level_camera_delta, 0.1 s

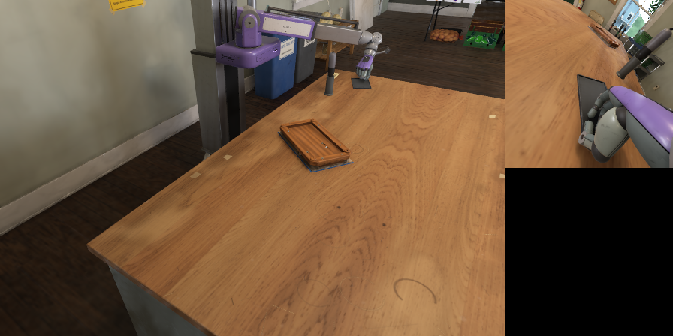R 631 699 1833, 8 99 -7, -64 0 -77, 0, tips 18 37 102, 19 60 104, 6 37 86, -8 31 78, -18 32 70. Base. Camera 698, -1 58 82, 100 2 0

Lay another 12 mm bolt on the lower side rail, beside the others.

R498503498500500500501t500499503i500500500m500500500r500500500l500500500 B500500500
